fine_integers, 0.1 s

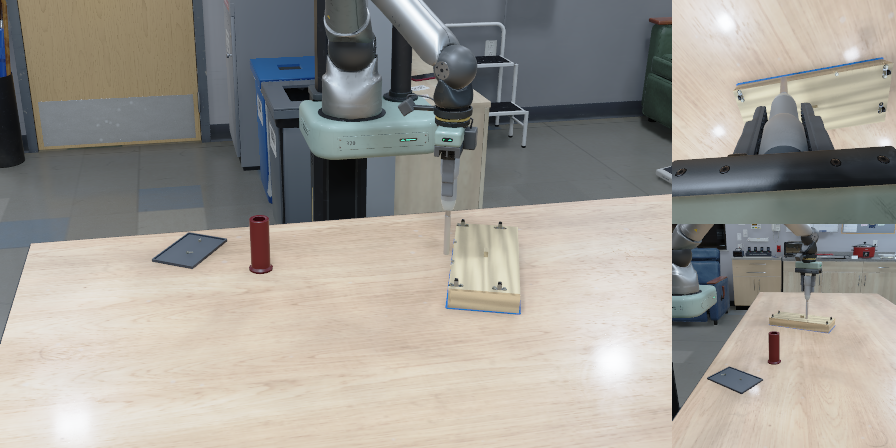R 590 71 201, 0 1 -100, -90 44 0, 35. Base. Camera 2040 -420 771, -90 17 -39, 19 98 0
59012,7100,20104,-16643,26627,82,3498,0,0,0

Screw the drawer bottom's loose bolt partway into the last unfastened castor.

59355,7780,19704,-16644,26627,79,130,0,3,0
